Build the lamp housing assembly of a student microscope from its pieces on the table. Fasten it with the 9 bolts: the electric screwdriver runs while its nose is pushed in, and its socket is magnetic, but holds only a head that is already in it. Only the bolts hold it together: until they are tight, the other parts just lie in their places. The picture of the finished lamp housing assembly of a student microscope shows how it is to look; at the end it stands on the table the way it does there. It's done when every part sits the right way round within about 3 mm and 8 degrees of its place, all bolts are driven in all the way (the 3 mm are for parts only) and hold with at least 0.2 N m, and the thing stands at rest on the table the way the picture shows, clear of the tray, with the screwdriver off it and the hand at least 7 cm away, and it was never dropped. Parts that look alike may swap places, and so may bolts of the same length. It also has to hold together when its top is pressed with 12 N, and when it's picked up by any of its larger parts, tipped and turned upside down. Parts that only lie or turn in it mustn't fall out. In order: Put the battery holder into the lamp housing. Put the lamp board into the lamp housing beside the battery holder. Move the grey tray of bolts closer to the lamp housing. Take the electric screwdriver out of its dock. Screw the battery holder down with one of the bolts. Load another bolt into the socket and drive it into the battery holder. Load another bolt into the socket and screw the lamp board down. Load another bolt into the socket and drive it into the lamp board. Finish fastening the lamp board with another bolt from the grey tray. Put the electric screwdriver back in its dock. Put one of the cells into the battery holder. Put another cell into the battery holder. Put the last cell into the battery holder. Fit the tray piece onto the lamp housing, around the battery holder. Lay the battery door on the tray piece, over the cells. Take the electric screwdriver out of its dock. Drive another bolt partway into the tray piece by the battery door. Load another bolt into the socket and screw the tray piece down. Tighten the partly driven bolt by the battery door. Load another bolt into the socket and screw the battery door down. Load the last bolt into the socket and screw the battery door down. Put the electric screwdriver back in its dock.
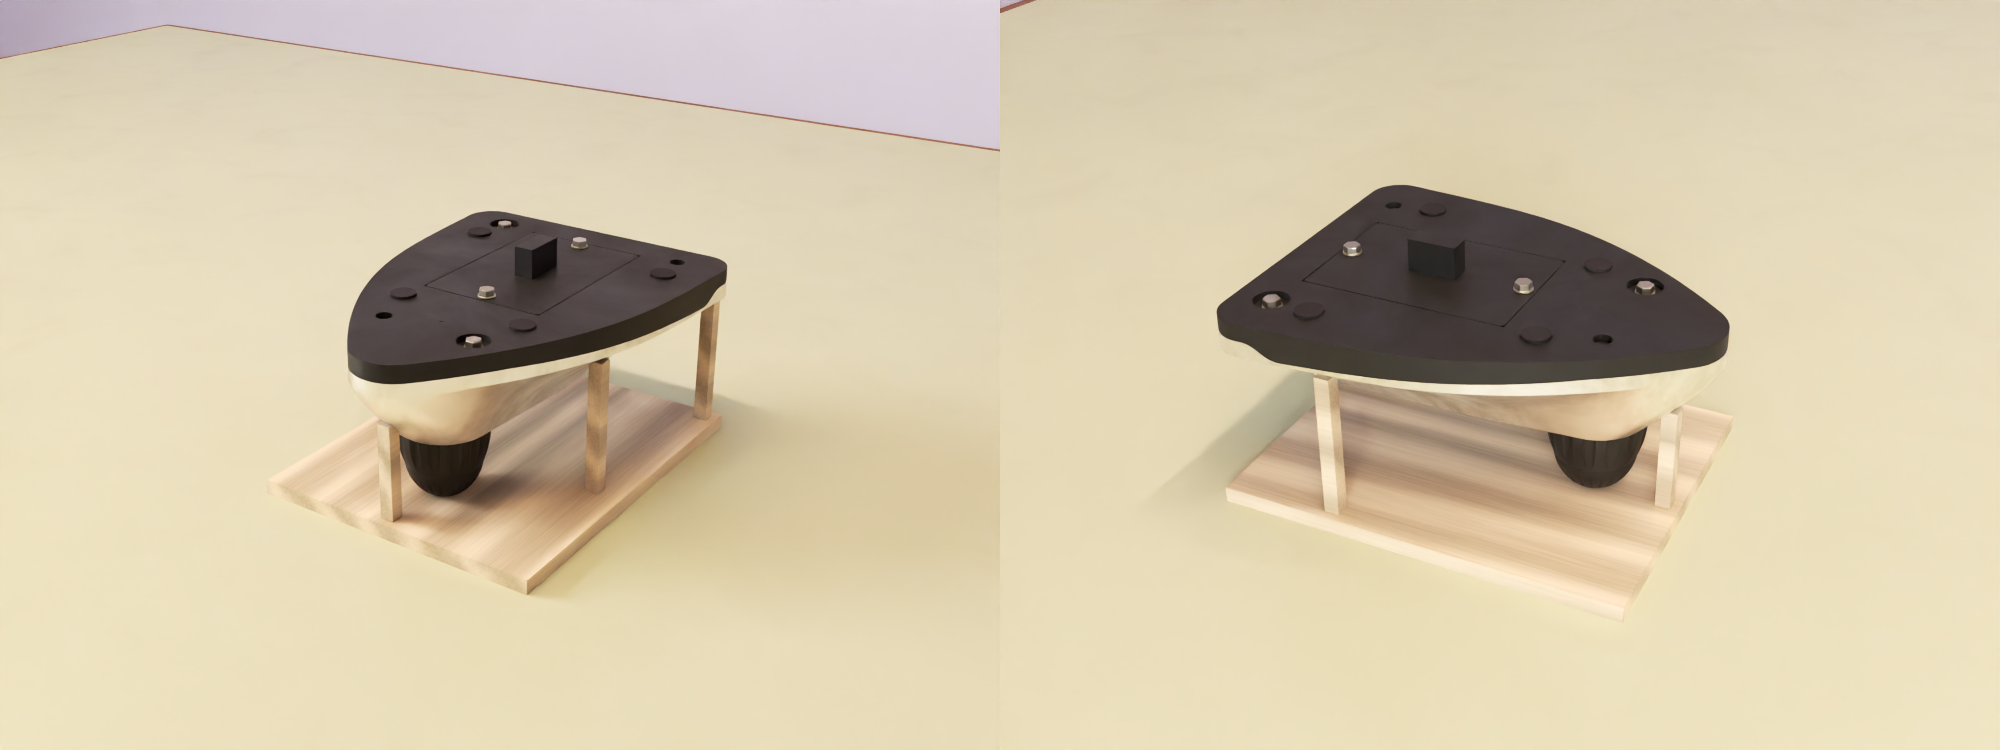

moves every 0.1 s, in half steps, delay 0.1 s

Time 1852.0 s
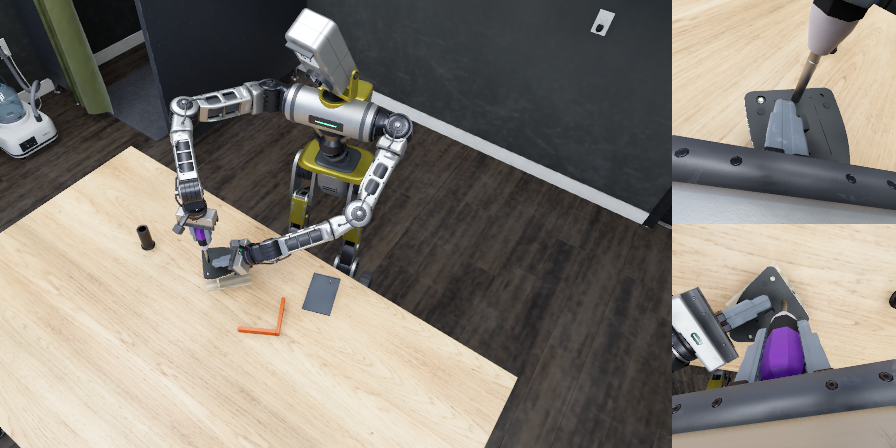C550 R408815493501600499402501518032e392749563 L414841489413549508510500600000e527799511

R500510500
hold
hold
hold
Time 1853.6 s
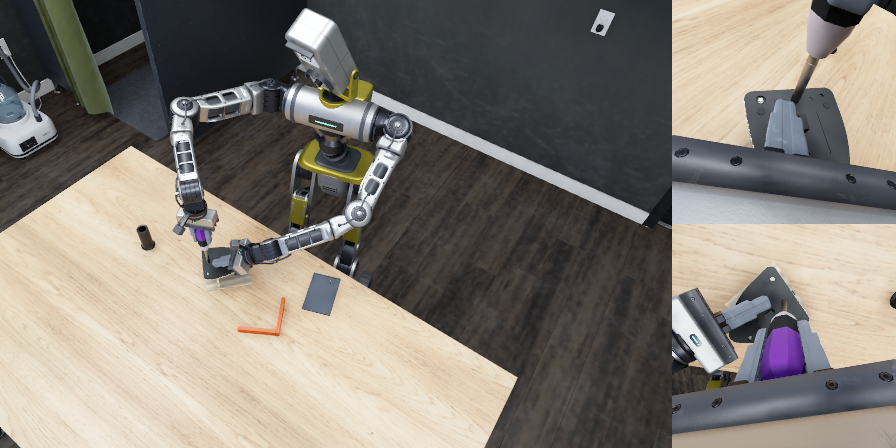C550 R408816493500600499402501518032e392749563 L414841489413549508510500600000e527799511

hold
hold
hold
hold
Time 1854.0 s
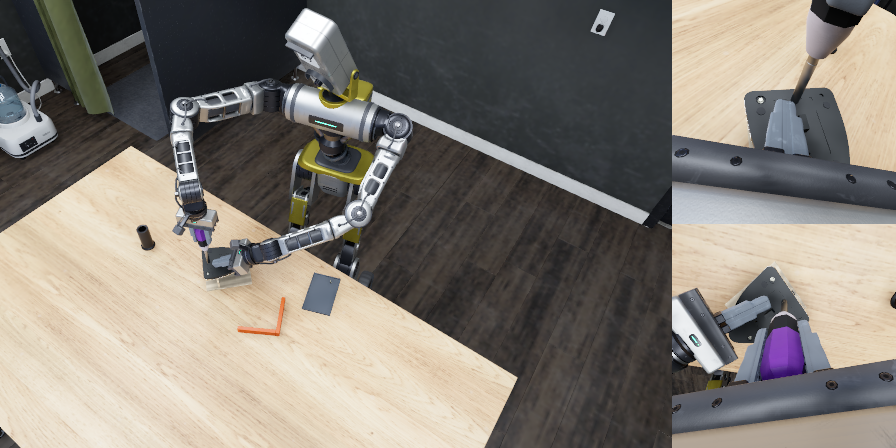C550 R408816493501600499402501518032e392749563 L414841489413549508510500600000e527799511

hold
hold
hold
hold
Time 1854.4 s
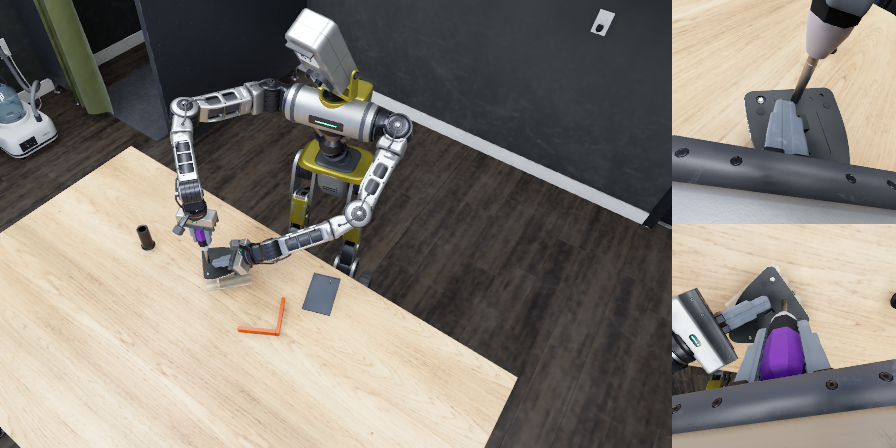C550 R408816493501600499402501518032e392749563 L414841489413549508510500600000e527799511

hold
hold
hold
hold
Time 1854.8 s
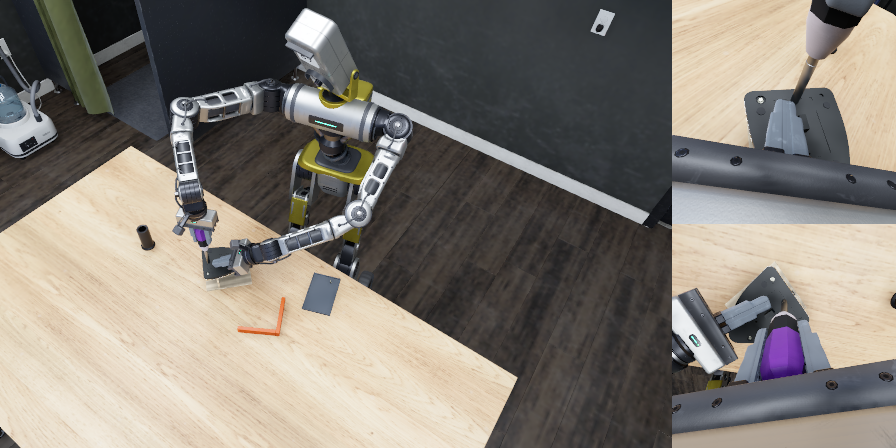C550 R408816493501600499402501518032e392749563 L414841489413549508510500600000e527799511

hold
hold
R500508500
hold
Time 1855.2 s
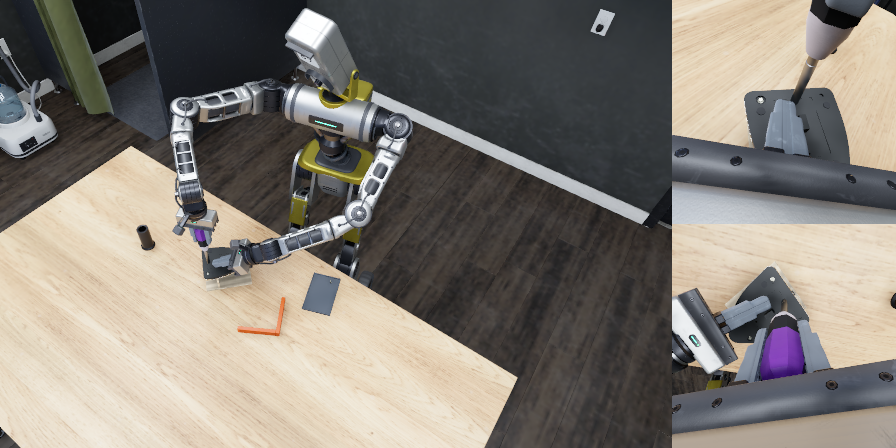C550 R408816493501600499402501518032e392749563 L414841489413549508510500600000e527799511

hold
hold
hold
R498508500
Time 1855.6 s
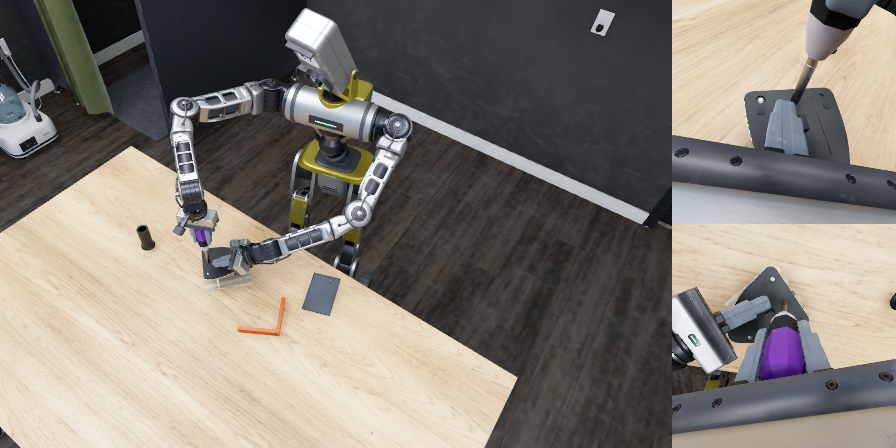C550 R408816493500600499401501517032e392749563 L414841489413549508510500600000e527799511

hold
hold
R500510500
hold
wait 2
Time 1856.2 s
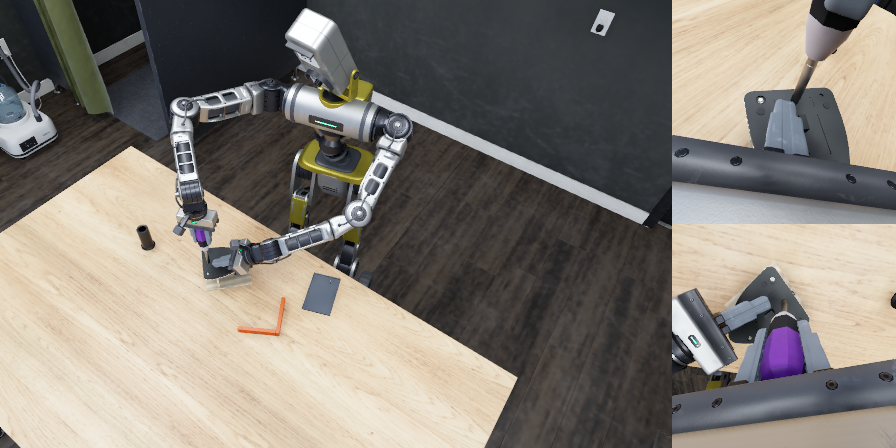C550 R408817493501600499402501518032e392750563 L414841489413549508510500600000e527799511

hold
hold
hold
hold
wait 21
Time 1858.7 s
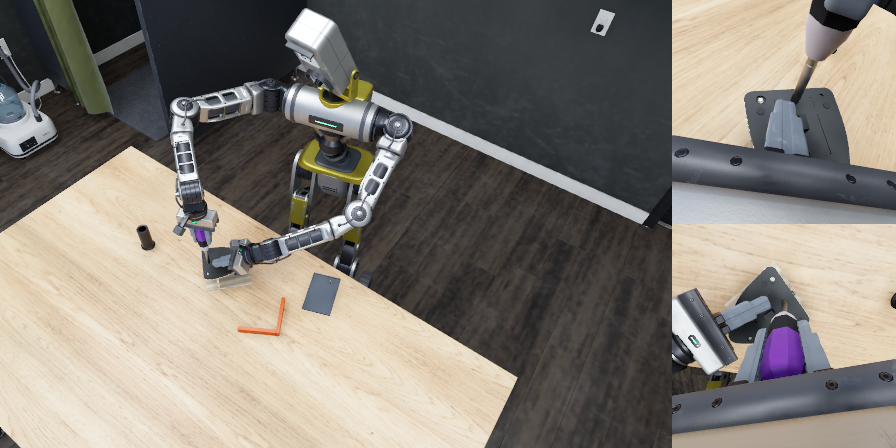C550 R408817493500600499402501518032e392749563 L414841489413549508510500600000e527799511

hold
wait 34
L500502500
R500506500 L500506500
L500510498
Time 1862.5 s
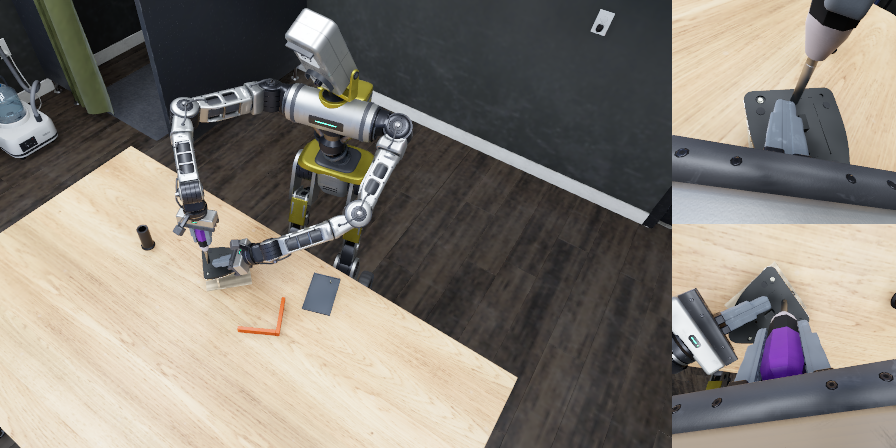C550 R408817493500600499402501518032e392749563 L414841489413549508510500600000e527799511

R500504500 L500510498
R498502502 L500512498
R500502502 L500512500
R500500500 L500508500
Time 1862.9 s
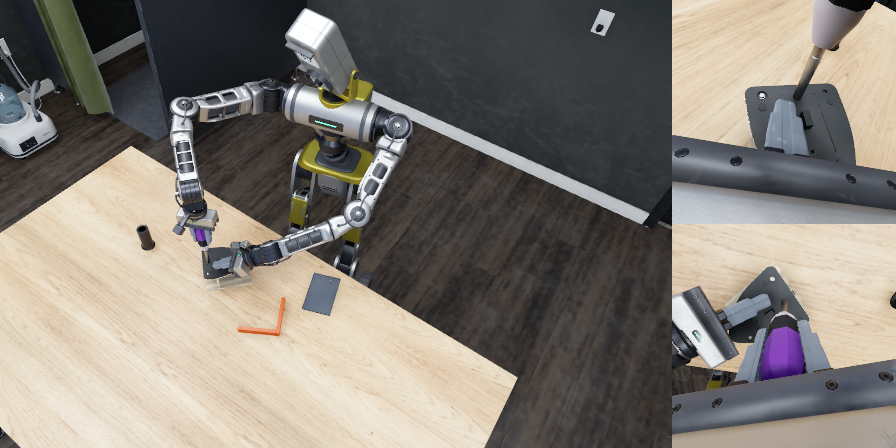C550 R408816493501600499402501518032e392749563 L414843489413549508510500600000e526800512

R500498500 L502510500
R500496500
R500490500
R500484500
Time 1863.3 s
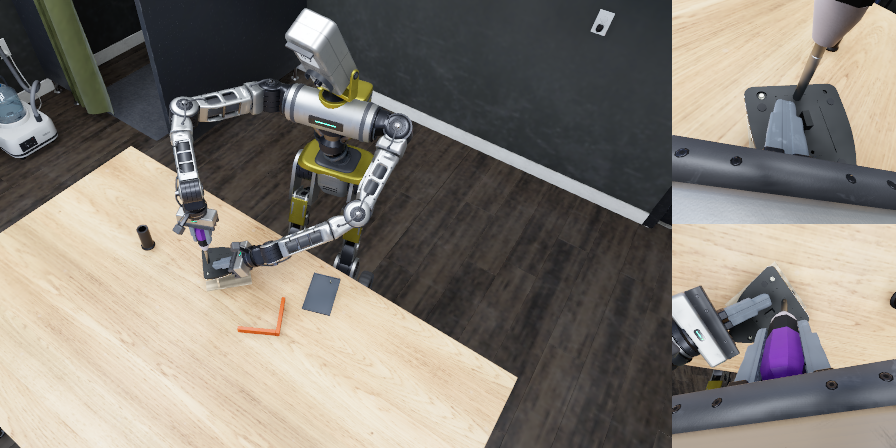C550 R408816493501600499402501518032e392749563 L414843489413549508510500600000e526800512

R500478500
R500480498
R500482498
R500486500e502488500 L502508500
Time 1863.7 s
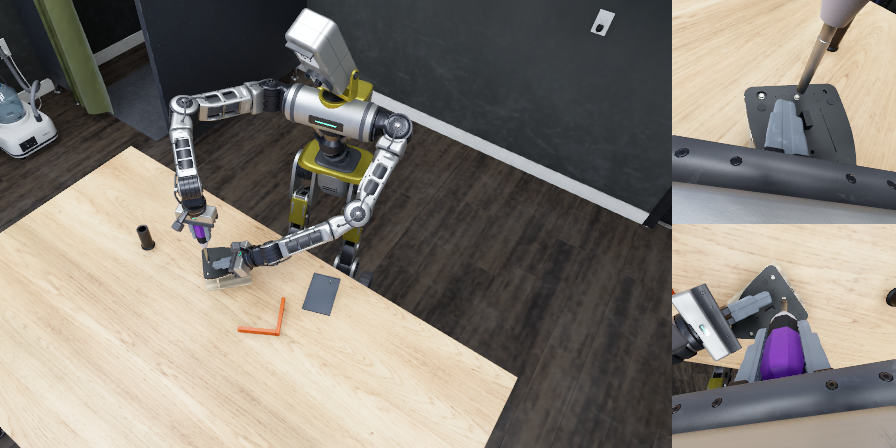C550 R408812493501600499402501518032e392748563 L414843489413549508510501600000e526800512

R500490500 L504504498
L506496498
L508486498
L510472498498500500500e519482479
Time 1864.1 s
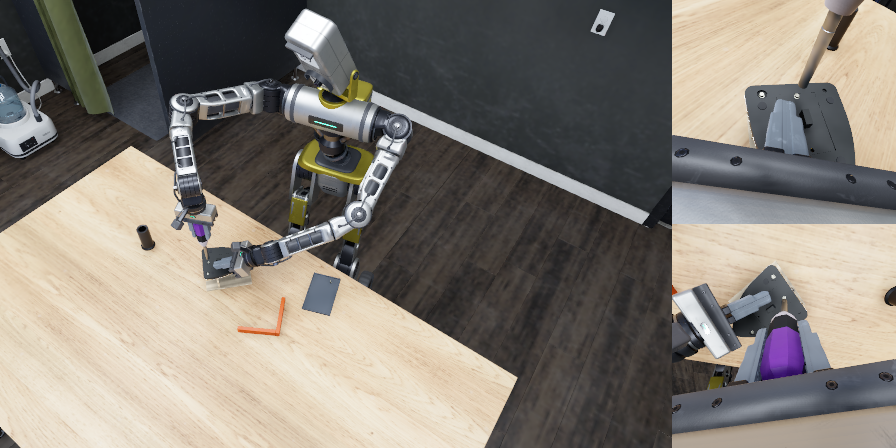C550 R408810493501600499402501518032e392746563 L415843489413549508510500600000e527800511

L514466501494504498500
L522468501482512497500
L530474501468520495500
L540478500454530492500
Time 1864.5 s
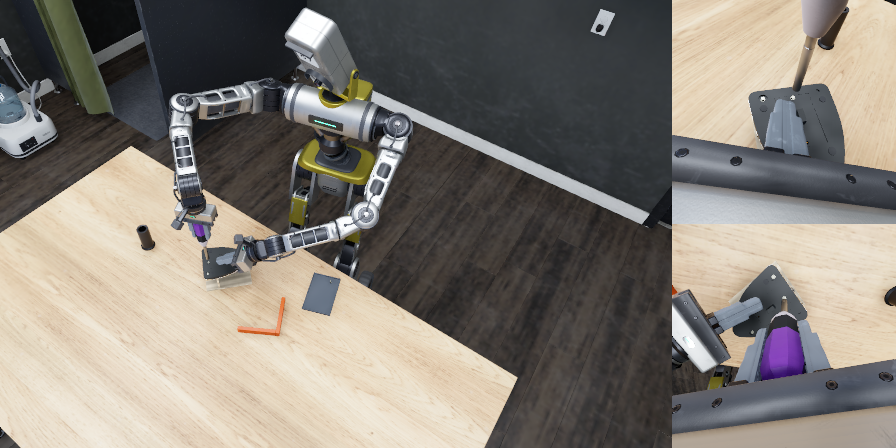C550 R408810493501600499402501518032e392746563 L418837489414551508514507599000e533796506

L546484502444538490500
L550492502439544489500
L552498502439548487500e535464473
L554498502439550487500
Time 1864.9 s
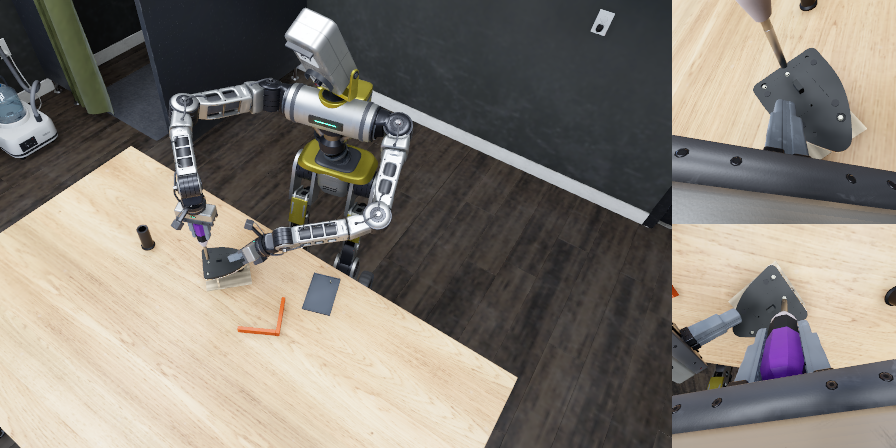C550 R408810493501600499402501518032e392746563 L428833489421560508541543581000e541790500

R500496500 L554500502441552488500
R502494500 L552502502443554488500
R506492500 L552504502445556486500
R520480499 L554506502447558486500
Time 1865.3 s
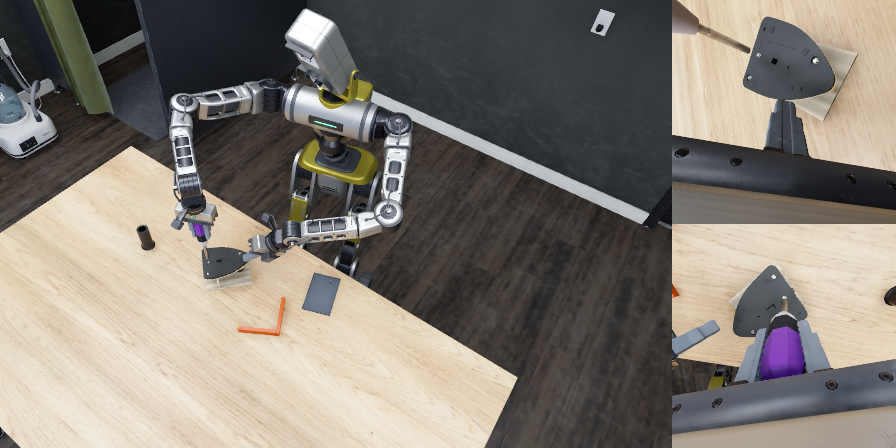C550 R408810493501600499402501518032e392746563 L441833490432573507572565526000e549783495

R538468498 L556508502451560486500e526468489
R562462499 L558508502453560486500
R580462499 L556506502453562486508
R592468498 L556508502455566486500
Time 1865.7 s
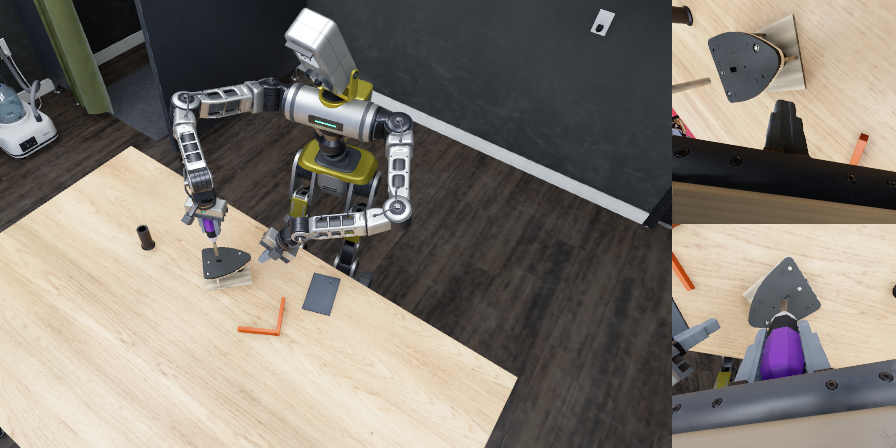C550 R416804493501600499402501518032e394743562 L452835490442581506577558474000e555777493

R600478498e533480467 L556508502457568486500
R602494496 L558508502461568486500
R598506496 L558506502463568486500e520472495
R586518496 L558508502465570483500
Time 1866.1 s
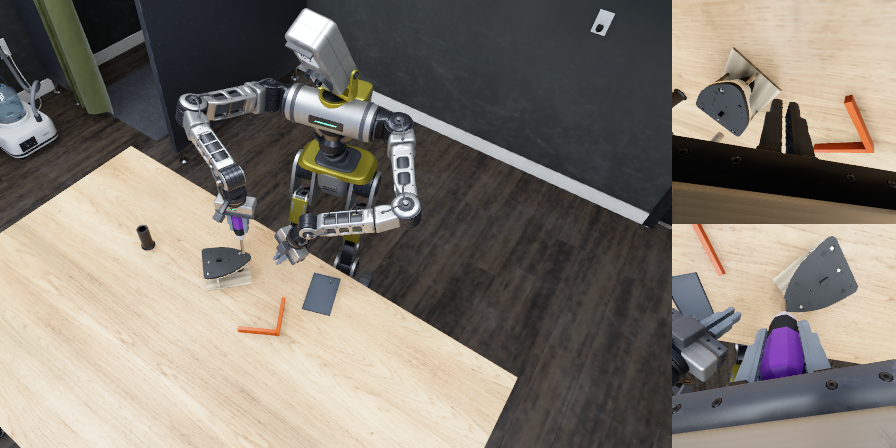C550 R441800492500600499402501518032e401739555 L466836490455589505551530419006e560772492

R570524497 L558508502467572483500
R548520498 L558508502471572483500
R528514501e514500489 L558508500473572483500
R512506501 L558508502477574483500
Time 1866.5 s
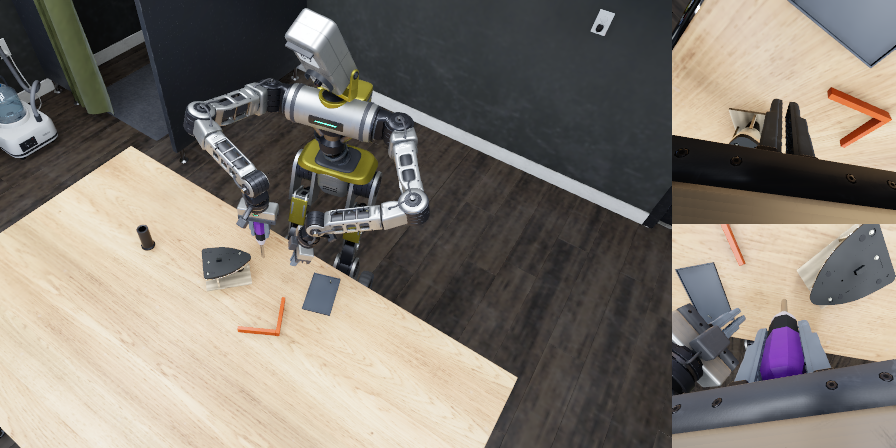C550 R454805492501600500402501518032e408741548 L479838491469595503502504400006e565767491

L558510502479576483500e518480499
Re500498500 L558512502481576485500
L560514499485576483500
L560516499487578483500
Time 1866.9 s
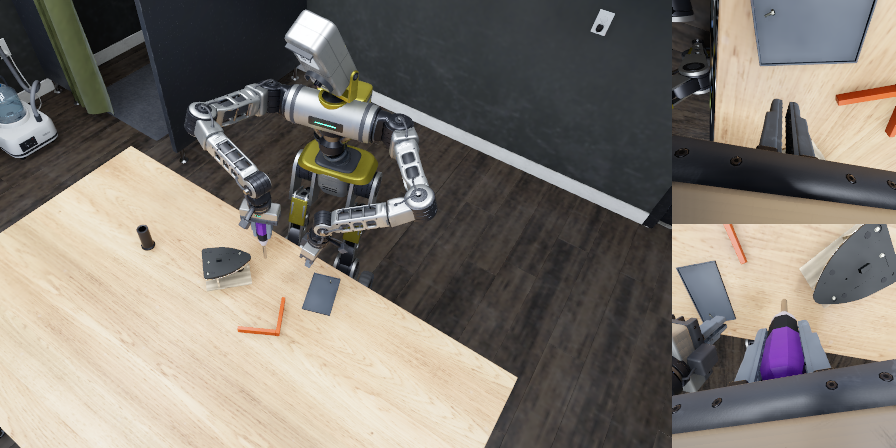C550 R455805492501600500402501518032e409741547 L492840491483598502446492416006e569763491

L560520501489576482500
L554518500493568484500
L544518500495558486500
L530514501498540490500
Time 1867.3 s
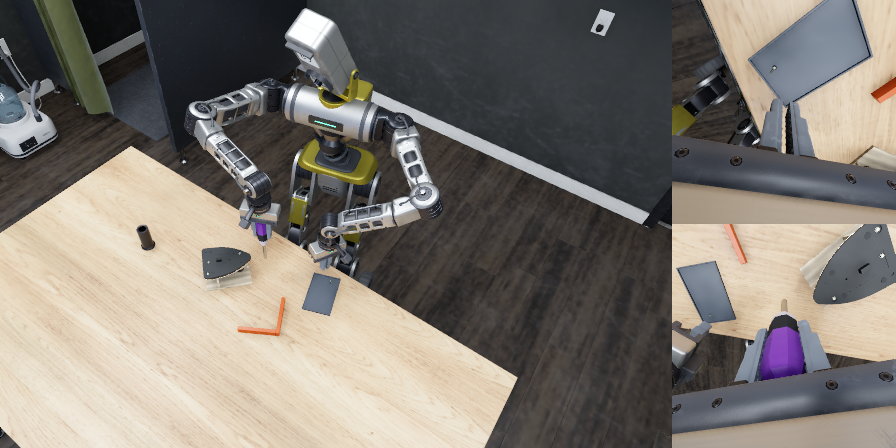C550 R455806492501600500402501518032e409741547 L505845491496600501410497457006e573761492

L518508501498524494500
L508504500500512496500
L502500500
hold
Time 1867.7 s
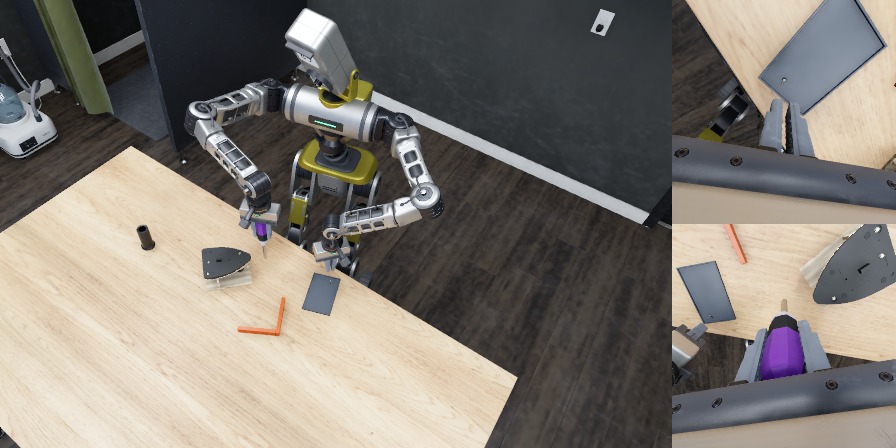C550 R455806492501600500402501518032e409740547 L508846491501600500404501473006e574762492

hold
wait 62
L500502500
L502508498500502502500
L502516496500506502500
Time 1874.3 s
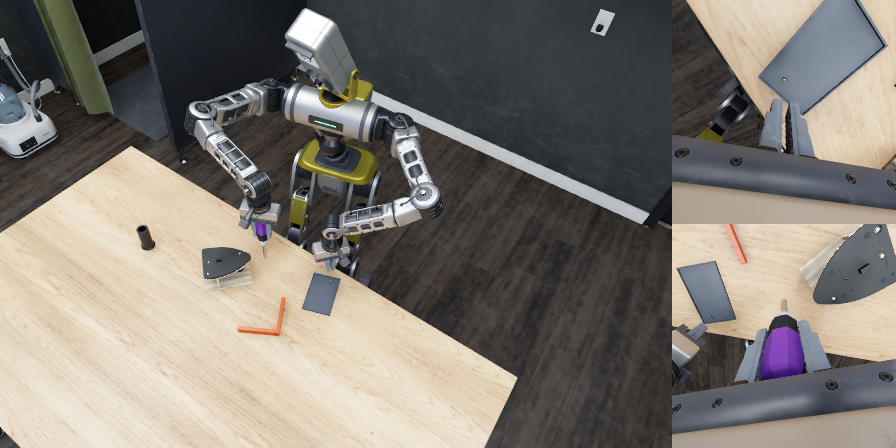C550 R455806492501600500402501518032e409740547 L508847491500600500404500473006e574762492

L504530492500512500500
L503540488498516500505
L503548488498518502500e494518500
L505548488500516502500
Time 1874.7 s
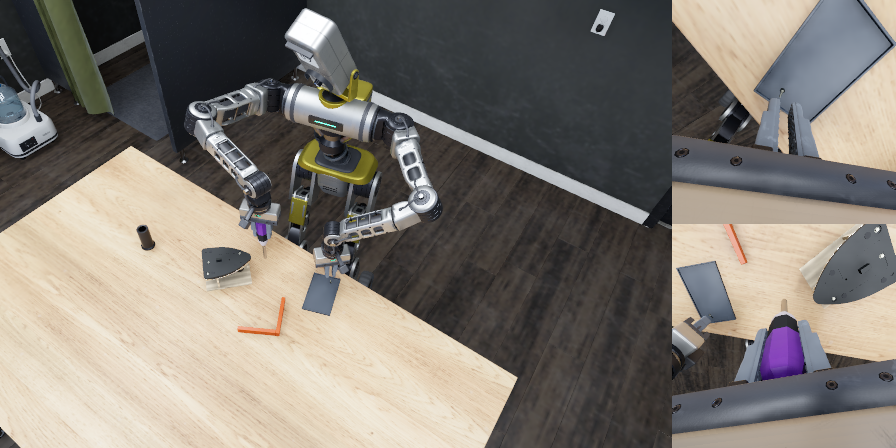C550 R455806492501600500402501518032e409740547 L509854489500600500402500482011e573765492

L504542490500514502500
L502532494500510502500
L500520498
L500510498
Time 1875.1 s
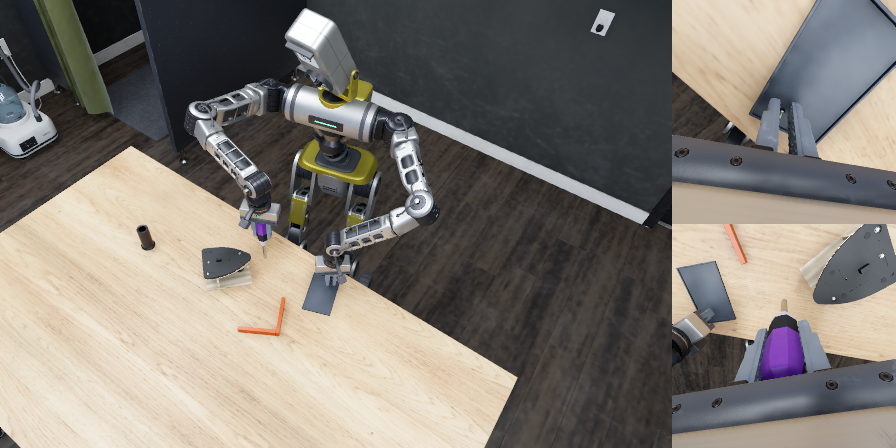C550 R455806492501600500402501518032e409740547 L510862487498600500400498491011e572769493

L500506500
hold
hold
L500500500500500500497
hold
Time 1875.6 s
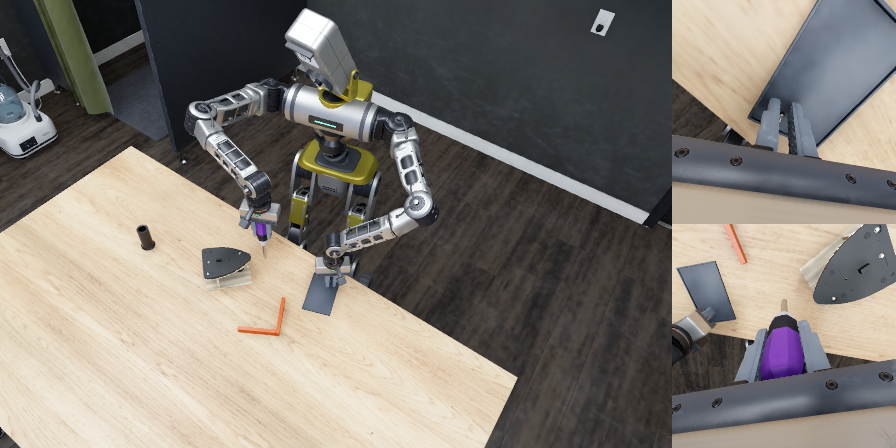C550 R455806492501600500402501518032e409740547 L510864487498600500400498491011e571770493

hold
L500502500500500500497
hold
hold
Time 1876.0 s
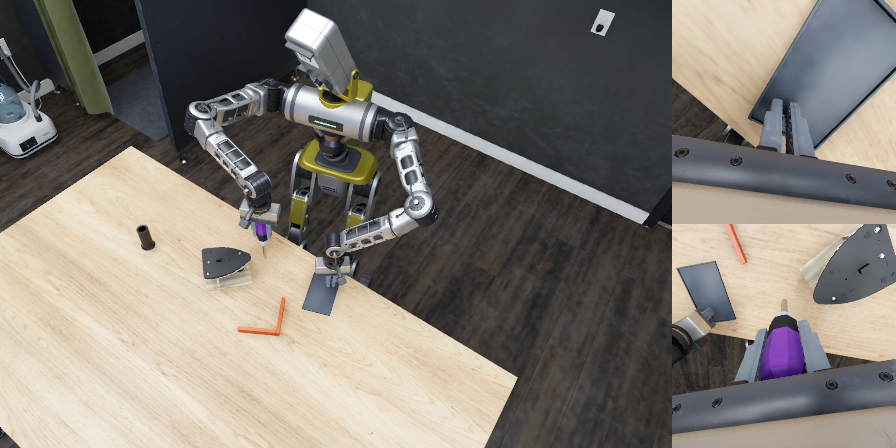C550 R455806492501600500402501518032e409741547 L510864487498600500400498491006e571770493

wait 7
L500502498
L500502496
L500502492
L498502490
L498502488
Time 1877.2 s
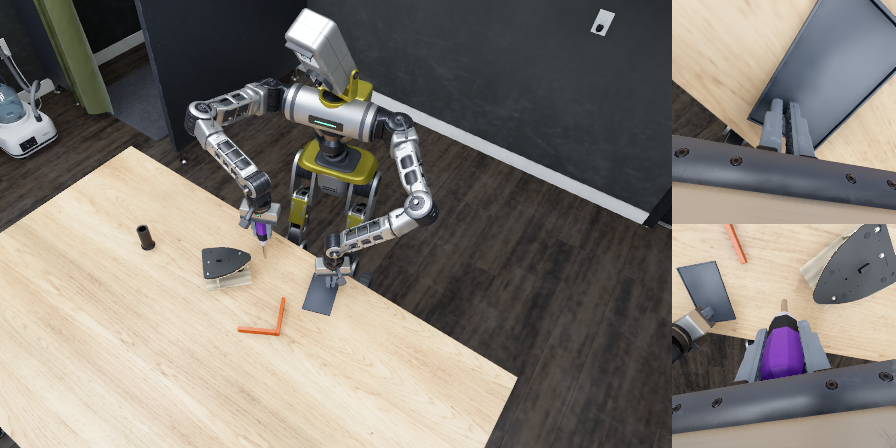C550 R455806492501600499402501518032e409741547 L509863486498600500400499491006e571770493

hold
hold
L500502496498502500505
hold
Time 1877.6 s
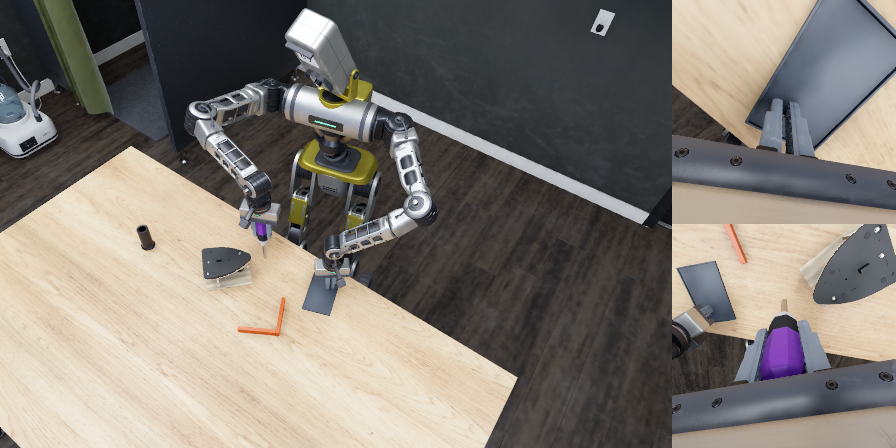C550 R455806492501600500402501518032e409741547 L509864485498600500400499491006e571770493

L502502500500500500500
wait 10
L502498500
L502492502
L500482506
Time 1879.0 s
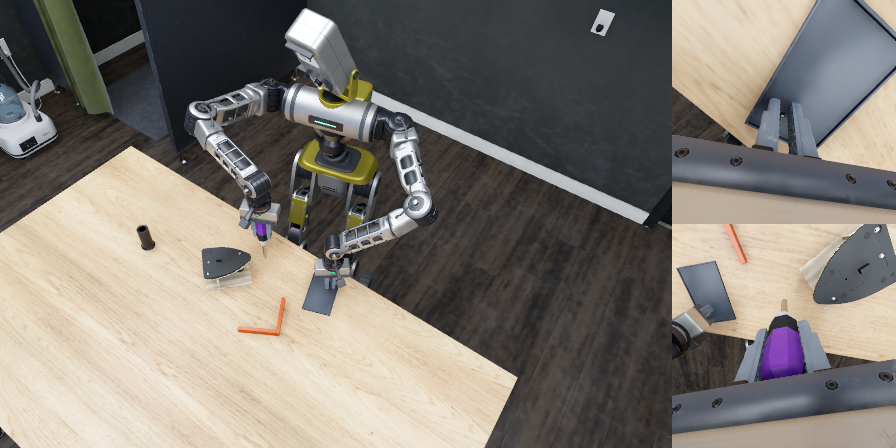C550 R455806492501600500402501518032e409741547 L509863485498600500400498492011e571770493

L499474512500500500497
L499470516
L497472518
L499478514e502482498
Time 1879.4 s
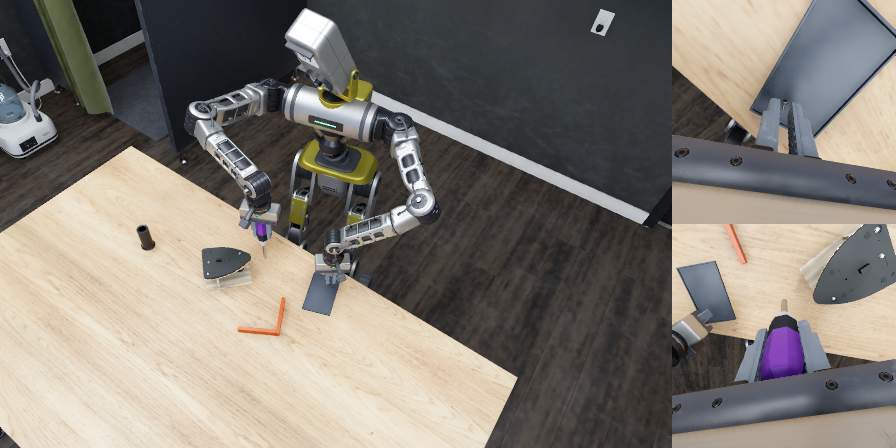C550 R455806492501600500402501518032e409741547 L509858488498600500400498492011e573768493

L500486508
L500494506
hold
hold
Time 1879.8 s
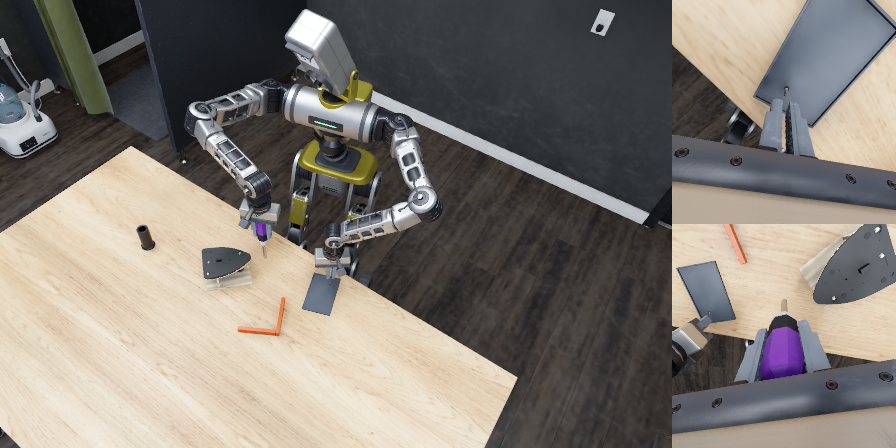C550 R455806492501600500402501518032e409741547 L509855490499600500400499492006e573765492

hold
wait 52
L498506500
L498516500
L498530502
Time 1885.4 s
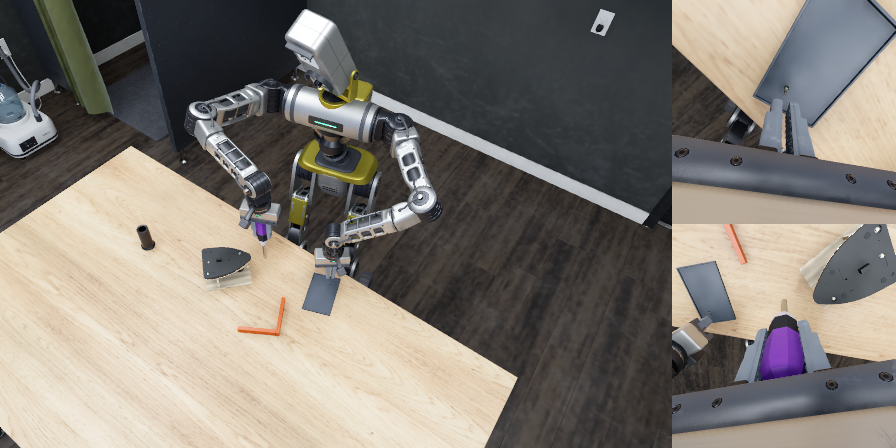C550 R455806492501600500402501518032e409741547 L509856490498600500400498491006e573765492

L500538502500500502500
L500532502
L500520500
L500510500
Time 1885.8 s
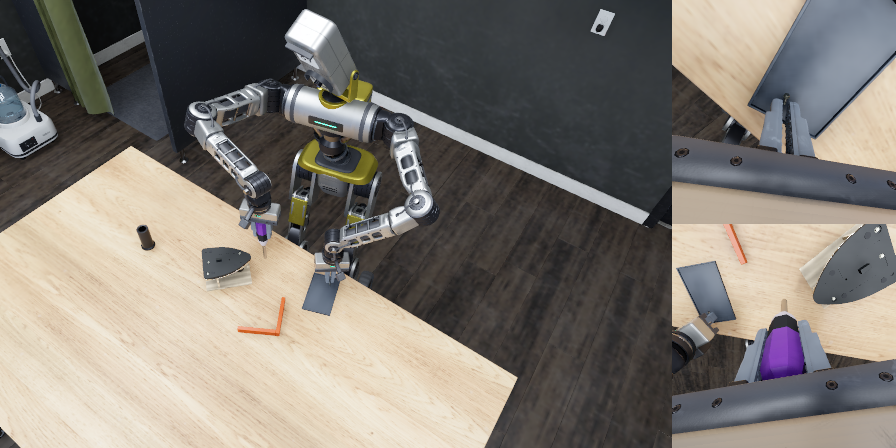C550 R455806492501600500402501518032e409741547 L509862490498600500400498491006e571770492

L500506500
L500504502500498500497
hold
hold
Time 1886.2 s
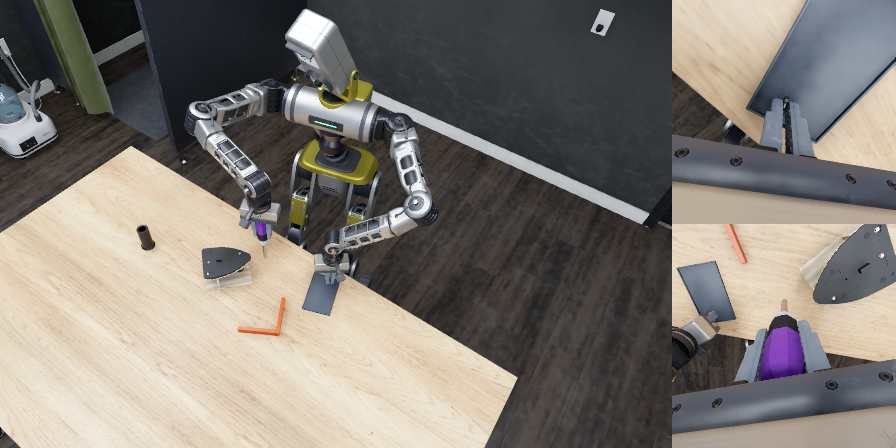C550 R455806492501600499402501518032e409741547 L509864490498600500400498491002e571770493

hold
L496504502500502500497
hold
hold
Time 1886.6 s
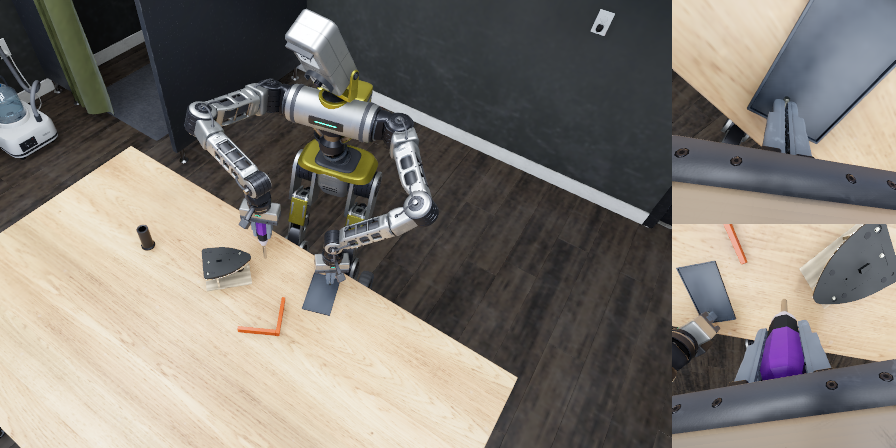C550 R455806492501600500402501518032e409741547 L509864490499600500400499491002e571770492

L498504500502500502504
hold
hold
hold
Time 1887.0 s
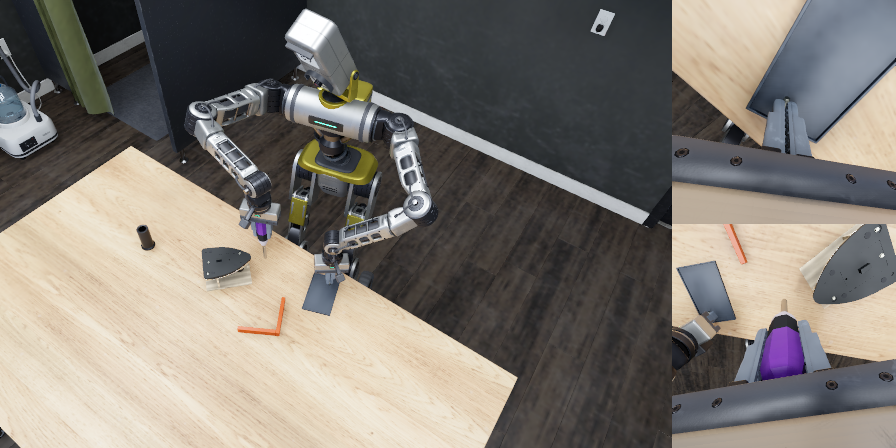C550 R455806492501600500402501518032e409741547 L509864490498600500400498491002e571770492

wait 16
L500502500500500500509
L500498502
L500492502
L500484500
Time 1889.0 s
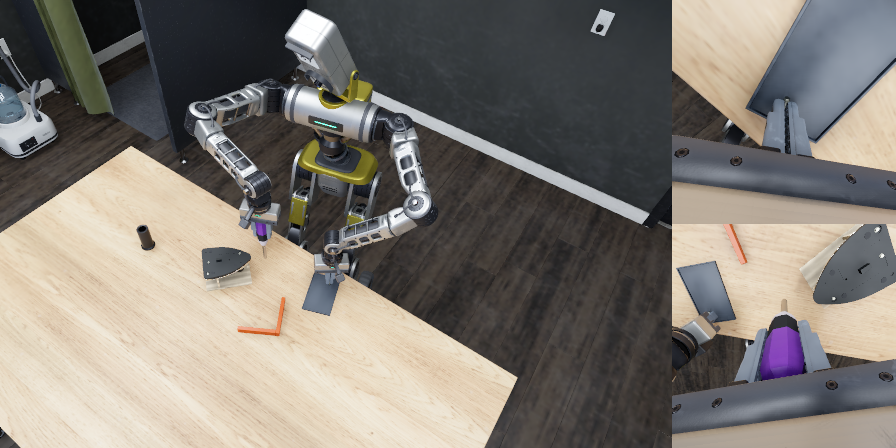C550 R455806492501600500402501518032e409741547 L508863490498600500400498491002e571770492

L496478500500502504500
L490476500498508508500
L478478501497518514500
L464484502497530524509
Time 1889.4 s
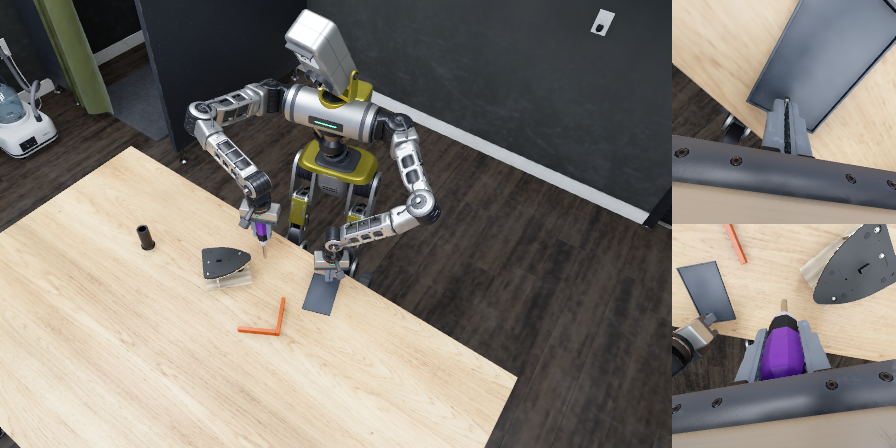C550 R455806492501600500402501518032e409741547 L507859490495600500400495494003e573768493

L452488502493540532500e516500503
L442490502490546540500
L438488503486550545500
L438490503482550545500
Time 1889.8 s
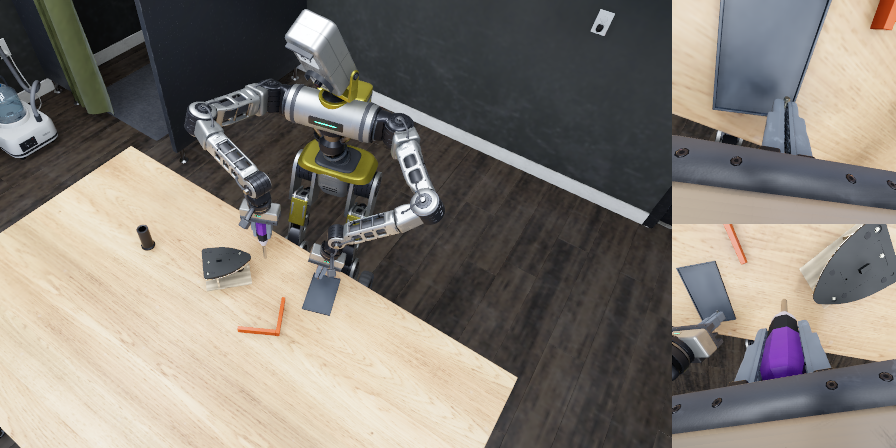C550 R455806492501600500402501518032e409741547 L497856491472596499407473523003e576769493

L438490503476548545500
L438490503472546545500
L438486503468544545500
L440486503464540546500
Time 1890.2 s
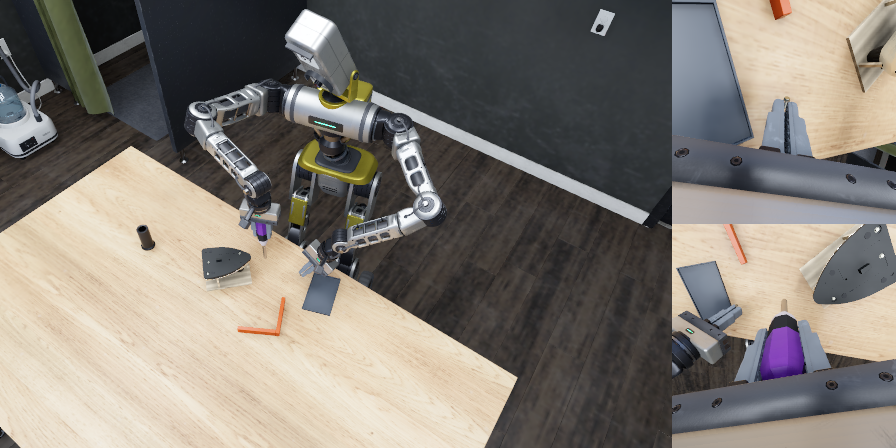C550 R455806492501600500402501518032e409741547 L483854491441581500435453560003e578773495

L442486502462536546500
L440484505458534546500
L440484505456530546500
L442484502454526546500
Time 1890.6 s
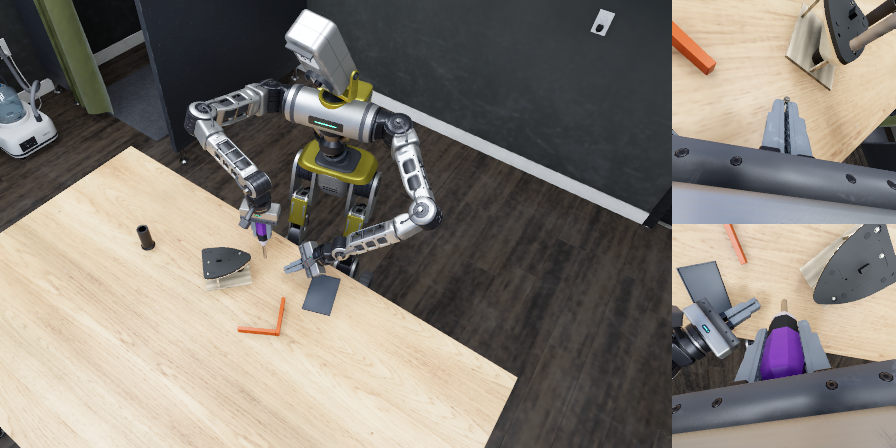C550 R455806492501600500402501518032e409741547 L472851492420560500468458585003e576780496

L446484502454520544500
L454486502458516538500
L464488502467510529500e483556531
L476492501479506521500
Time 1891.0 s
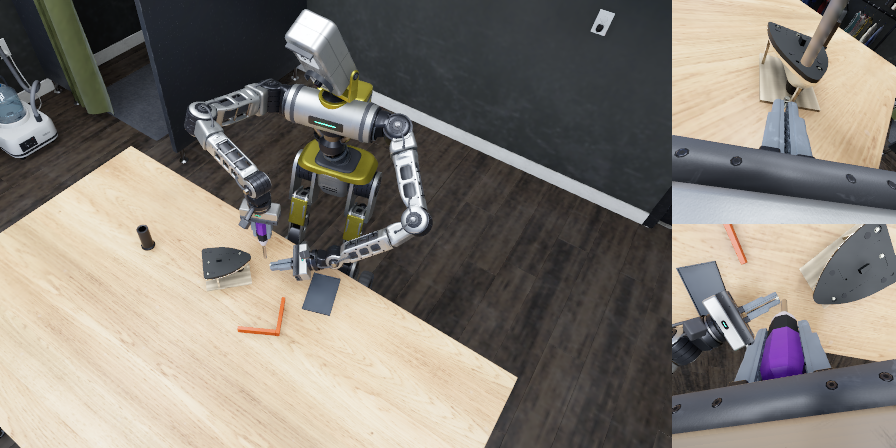C550 R455806492501600500402501518032e409741547 L459847492405530501496485599003e572794501

L490498500489502512500
L496498500494500504500e498514510
hold
hold
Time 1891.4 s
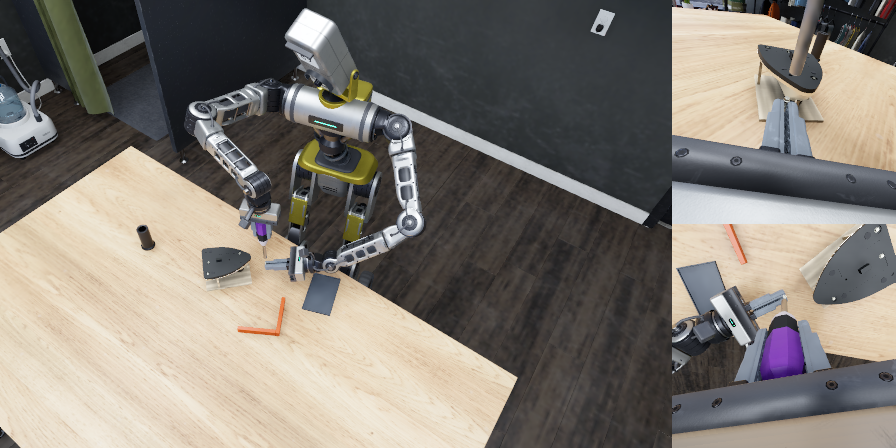C550 R455806492501600500402501518032e409740547 L455846493401517501501500600003e570801505

hold
hold
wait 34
R500502500
R500512500
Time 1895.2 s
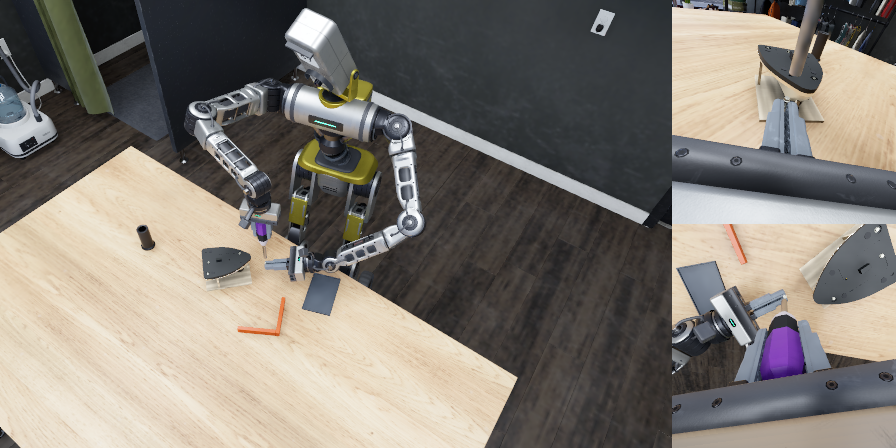C550 R455806492501600500402501518032e409740547 L455846493402517501501500600003e570801505

R498522500
R498528500
R498530500
R500524502
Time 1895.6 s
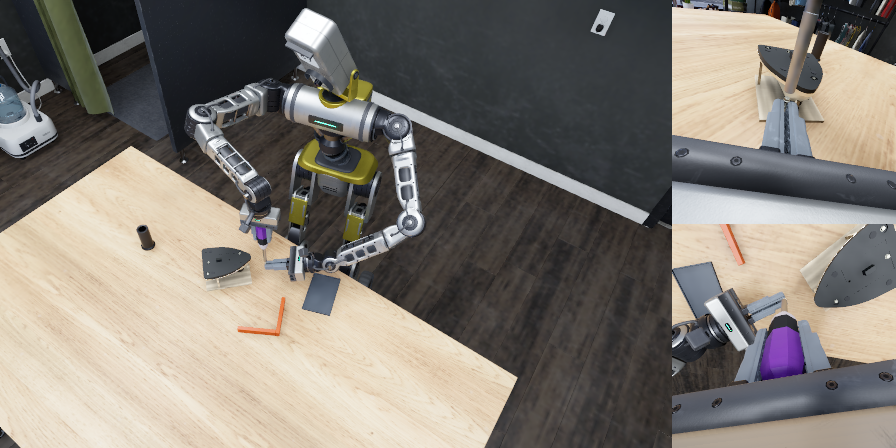C550 R455810492501600500402501518032e409743547 L455846493402517501501500600003e570801505

R500518502
R500512500
hold
R500506500 L498492500500500506500
